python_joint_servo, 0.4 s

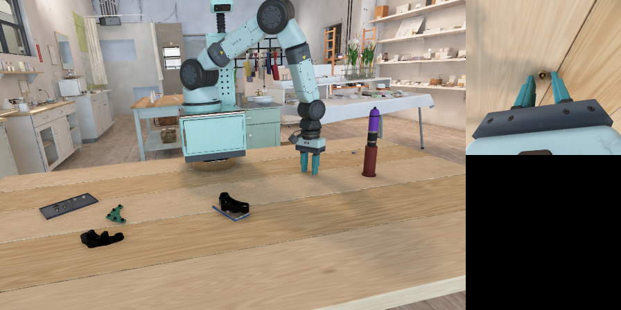R joints -44 58 15 111 -48 17 -24, 243 327 19, 1 0 -100, -84 -54 0, 34. Camera 1149 -133 392, -94 18 -29, 20 98 -6
arm.servo_j([-0.766, 1.008, 0.259, 1.944, -0.844, 0.300, -0.418])
arm.gripper.move(0.034)

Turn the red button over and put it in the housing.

arm.servo_j([-0.767, 1.008, 0.257, 1.945, -0.845, 0.298, -0.417])
arm.gripper.move(0.032)
